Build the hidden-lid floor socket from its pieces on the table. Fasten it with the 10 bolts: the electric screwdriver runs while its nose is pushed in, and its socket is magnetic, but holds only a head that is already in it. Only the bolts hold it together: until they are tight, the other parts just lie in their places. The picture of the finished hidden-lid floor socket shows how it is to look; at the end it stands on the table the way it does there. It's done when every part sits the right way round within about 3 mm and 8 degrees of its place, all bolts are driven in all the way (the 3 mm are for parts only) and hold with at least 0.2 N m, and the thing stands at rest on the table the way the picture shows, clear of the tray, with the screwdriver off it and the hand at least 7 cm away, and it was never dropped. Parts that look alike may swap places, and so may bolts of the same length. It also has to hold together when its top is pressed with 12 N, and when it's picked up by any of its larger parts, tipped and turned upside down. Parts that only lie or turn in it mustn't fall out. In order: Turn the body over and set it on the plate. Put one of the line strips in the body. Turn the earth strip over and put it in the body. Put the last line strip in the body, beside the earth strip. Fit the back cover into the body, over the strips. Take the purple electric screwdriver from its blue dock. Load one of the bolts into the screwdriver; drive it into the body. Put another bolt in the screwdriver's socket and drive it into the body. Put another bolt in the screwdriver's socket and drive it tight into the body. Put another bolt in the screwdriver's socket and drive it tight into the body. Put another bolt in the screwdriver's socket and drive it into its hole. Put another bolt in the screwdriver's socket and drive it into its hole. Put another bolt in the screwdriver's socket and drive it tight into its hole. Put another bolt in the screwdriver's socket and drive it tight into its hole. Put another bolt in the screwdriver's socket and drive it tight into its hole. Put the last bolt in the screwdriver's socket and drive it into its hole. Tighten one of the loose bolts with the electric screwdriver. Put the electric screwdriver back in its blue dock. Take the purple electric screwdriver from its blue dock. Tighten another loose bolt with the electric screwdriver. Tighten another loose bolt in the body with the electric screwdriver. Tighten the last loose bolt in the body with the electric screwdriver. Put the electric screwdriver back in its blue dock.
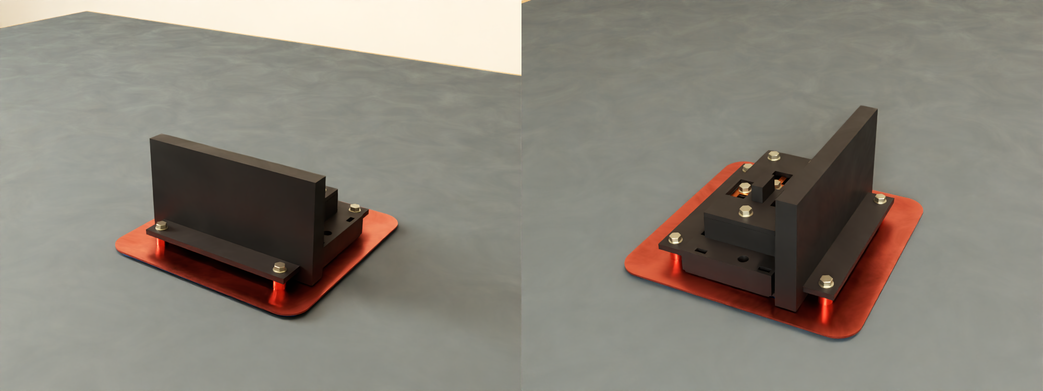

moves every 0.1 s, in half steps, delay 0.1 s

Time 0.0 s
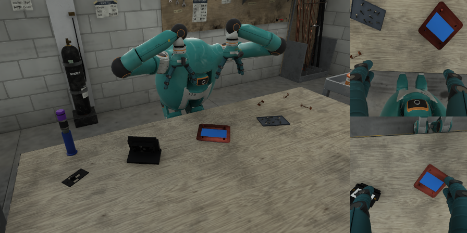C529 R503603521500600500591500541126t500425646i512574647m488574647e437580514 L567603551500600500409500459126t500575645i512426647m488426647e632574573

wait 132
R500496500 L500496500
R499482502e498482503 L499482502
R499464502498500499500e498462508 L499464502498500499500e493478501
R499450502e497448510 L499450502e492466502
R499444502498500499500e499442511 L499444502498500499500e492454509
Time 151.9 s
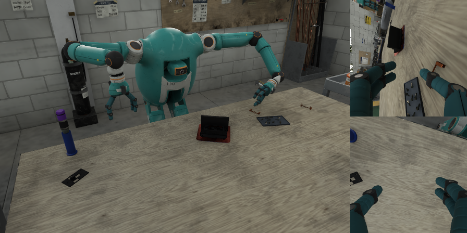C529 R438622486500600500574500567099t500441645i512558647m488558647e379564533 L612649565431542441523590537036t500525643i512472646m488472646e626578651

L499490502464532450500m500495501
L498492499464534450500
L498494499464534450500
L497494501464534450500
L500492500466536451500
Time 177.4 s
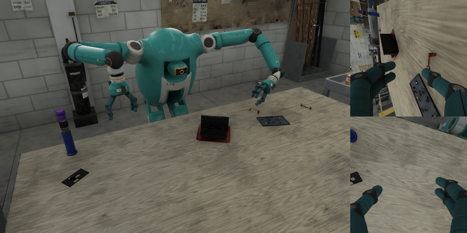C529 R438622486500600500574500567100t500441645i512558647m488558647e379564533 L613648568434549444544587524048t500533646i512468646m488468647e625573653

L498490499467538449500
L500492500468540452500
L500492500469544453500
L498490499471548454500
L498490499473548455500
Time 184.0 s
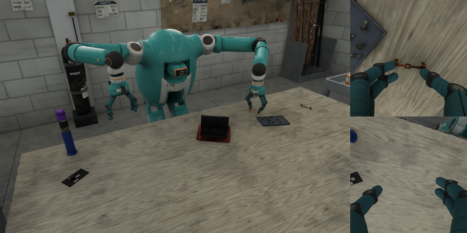C529 R438622486500600500574500567100t500441645i512558647m488558647e379565533 L613660566506600507426500568042t500530645i512468646m488474646e627585632

Lt500493498i500507499m500502499
Lt500492498i500508499m500502499
L500504500m500502499
L500504500
hold
L501502498
hold
L500500500
L500500500
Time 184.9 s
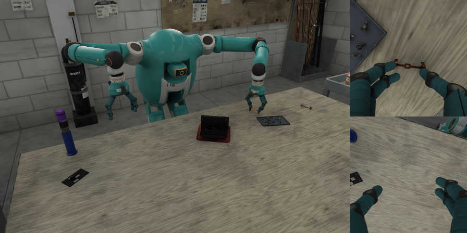C529 R438622486500600500574500567100t500441645i512558647m488558647e379565533 L612660566506600507426500568039t500529645i512469646m488477645e627585632

L500498500
L502496501
L503494499
hold
L500494500
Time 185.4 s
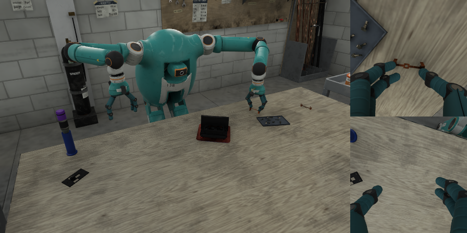C529 R438622486500600500574500567100t500441645i512558647m488558647e379565533 L613659566506600507426500568038t500527645i512468647m488477645e627585633

L500490500
L500490500
L498494499
L498496499
hold
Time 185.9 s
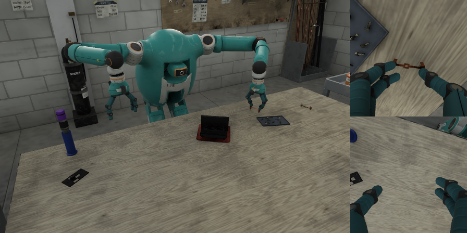C529 R438622486500600500574500567100t500441645i512558647m488558647e379565533 L613657566506600507426500568038t500527645i512468647m488477645e627584633

hold
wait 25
L500496500
L500486500
L497472498500498500500
L490454494500494500500
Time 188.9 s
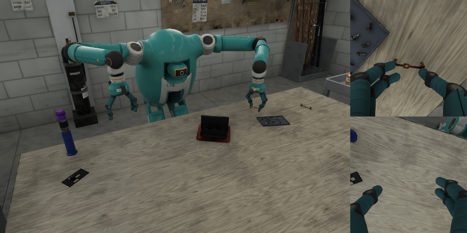C529 R438622486500600500574500567100t500441645i512558647m488558647e379565533 L612656566506600507426500568038t500527645i512468647m488477645e627583633

L482438487500492500500
L472428480500488500500
L464428470500486500500
L454440463500486500500
L445456455500484500500
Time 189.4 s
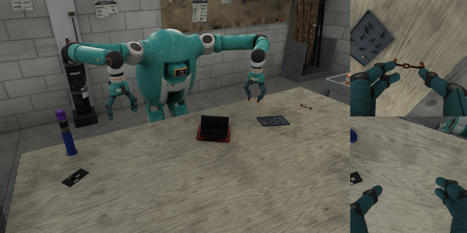C529 R438622486500600500574500567100t500441645i512558647m488558647e379565533 L605637560506600507420500560038t500527645i512468647m488477645e627580625

L436478450500484500500
L429494446498484499500
L426502444498484499500e476516417
L422504442500484500500e469498416
L423502441500484500500
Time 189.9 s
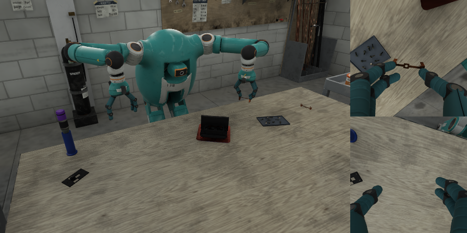C529 R438622486500600500574500567100t500441645i512558647m488558647e379565533 L588633548505600507412501548038t500527645i512468647m488477645e622584607

L423500438497484501500
L424504439497484501500e454498423
L426502440498484499500e450480426
L422498440498484499500
L422500440497484501500
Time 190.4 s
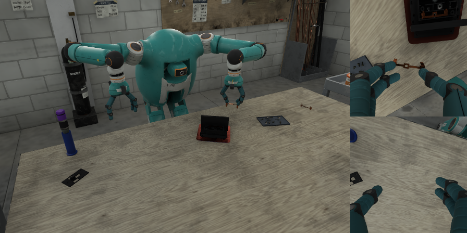C529 R438622486500600500574500567100t500441645i512558647m488558647e379565533 L568634531504600508406501534038t500527645i512468647m488477645e610582585

L427508438497484501500
L434520442500486500500
L436532450500486500500
L446542461497486501500
L461552471497488501500
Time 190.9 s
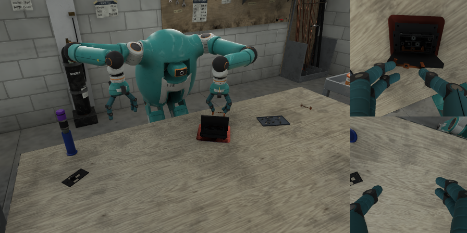C529 R438622486500600500574500567100t500441645i512558647m488558647e379565533 L548638515503600509402501520038t500527645i512468647m488477645e592585568

L478552483498492499500
L487542490498496499500
L493526496
L498512499
L502504501
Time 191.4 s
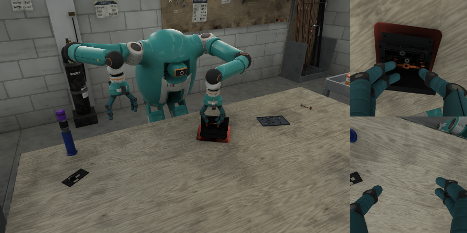C529 R438622486500600500574500567100t500441645i512558647m488558647e379565533 L541650510503600508401502513038t500527645i512468647m488477645e586591564

hold
hold
hold
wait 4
L500500500500498500500
hold
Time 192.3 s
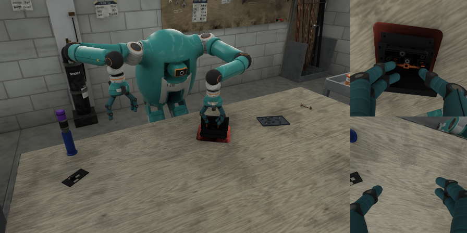C529 R438622486500600500574500567100t500441645i512558647m488558647e379565533 L541650510503600508401502513038t500527645i512468647m488477645e586591564

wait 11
L500502500
L500506500
L500508500
L500508500
L500510500
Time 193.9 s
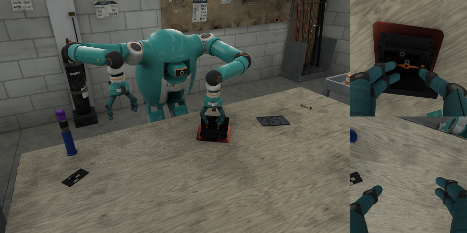C529 R438622486500600500574500567100t500441645i512558647m488558647e379565533 L541651510503600508401502512038t500527645i512468647m488477645e586592564

L500510500499500502500
L502510501
L503510499
L501508498502498501500
hold
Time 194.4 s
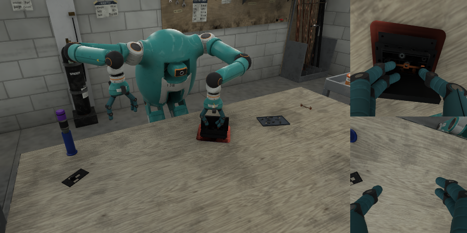C529 R438622486500600500574500567100t500441645i512558647m488558647e379565533 L542654510502600507401501512038t500527645i512468647m488477645e586593565

hold
hold
hold
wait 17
L499500502497502501500
hold
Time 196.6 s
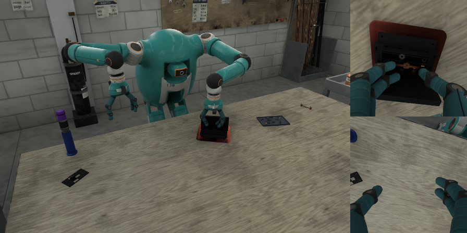C529 R438622486500600500574500567100t500441645i512558647m488558647e379565533 L542654510501600508401500511038t500527645i512468647m488477645e586593565

L501500503
hold
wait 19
L499500497
L499502497502500501500
hold
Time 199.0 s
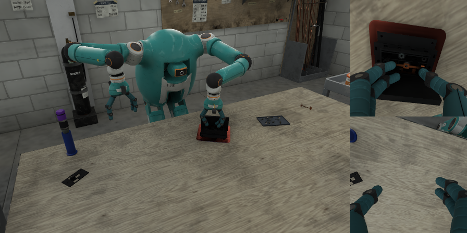C529 R438622486500600500574500567100t500441645i512558647m488558647e379565533 L541654510501600507401500512038t500527645i512468647m488477645e586594565

L500500500
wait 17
L501502498
hold
L500504500
L499504502
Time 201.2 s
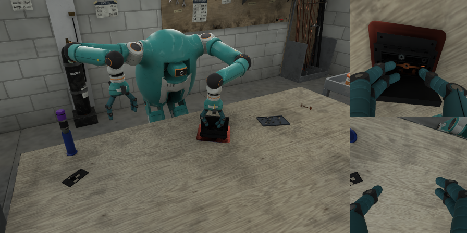C529 R438622486500600500574500567100t500441645i512558647m488558647e379565533 L542654510501600508401500512038t500527645i512468647m488477645e586594565

hold
hold
Lt500496499i500506499m500499500
Lt500501500i500504499m500496501
Lt500503501i500503500m500494502
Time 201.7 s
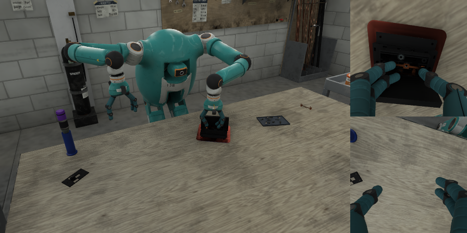C529 R438622486500600500574500567100t500441645i512558647m488558647e379565533 L541655510501600508401500512037t500527645i512468647m488477645e586594565

Lt500503501
Lt500503501
Lt500501500i500502500m500498500
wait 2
Li500502500
Lt500503500i500499500m500497500
hold
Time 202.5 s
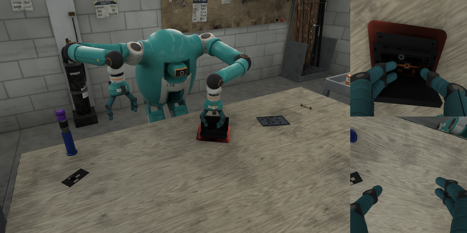C529 R438622486500600500574500567100t500441645i512558647m488558647e379565533 L542655510501600508401500512043t500530645i512470647m488471647e586594565

Li500499499
Li500499499
Li500499500
L500498500
L500496500
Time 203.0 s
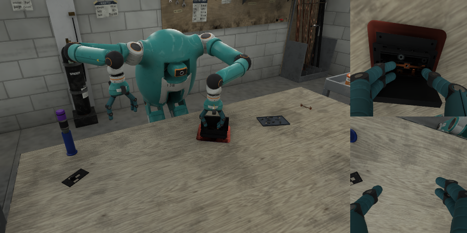C529 R438622486500600500574500567100t500441645i512558647m488558647e379565533 L541655510501600508401500512048t500533645i512468647m488468647e586594565

L500492500
L500490500
L500488500
L499488502
hold
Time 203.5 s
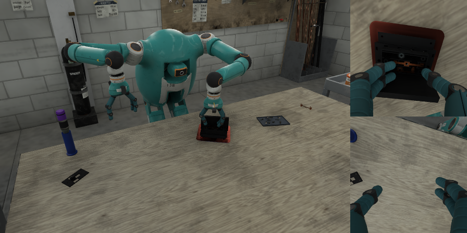C529 R438622486500600500574500567100t500441645i512558647m488558647e379565533 L541652510501600507401500512048t500533645i512468647m488468647e586593565

hold
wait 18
Lt500501500i500499500m500499500
L500496500t500509500i500491500m500491500
L498488499t500517500i500483500m500482500
L498474499t500517500i500483500m500483500
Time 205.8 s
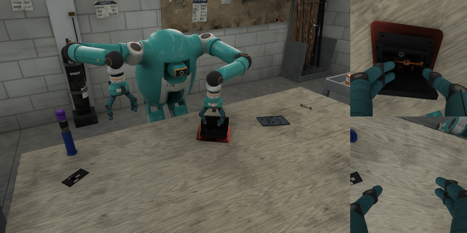C529 R438622486500600500574500567100t500441645i512558647m488558647e379565533 L541651510501600508401500512056t500537646i512464647m488464647e586592565

L501460498
L502452504
L502452513
L505464519
L508482527
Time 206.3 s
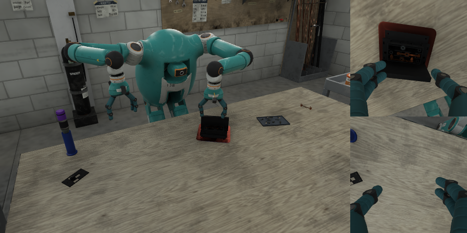C529 R438622486500600500574500567100t500441645i512558647m488558647e379565533 L542639513501600507401500512084t500551646i512450647m488450647e589586566

L506498526
L505506519
L503506511
L502502504
hold
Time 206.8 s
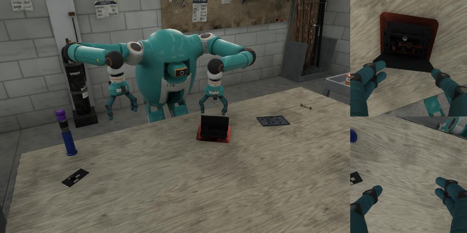C529 R438622486500600500574500567100t500441645i512558647m488558647e379565533 L543640517501600507401500512084t500551646i512450647m488450647e592587568

hold
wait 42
L500496500t500496500i500501500m500501500
L502488501500502500500t500491500i500504500m500505500
L514482503499506502500t500487500i500508500m500508500
L529482510499510502500t500485499i500511500m500511500
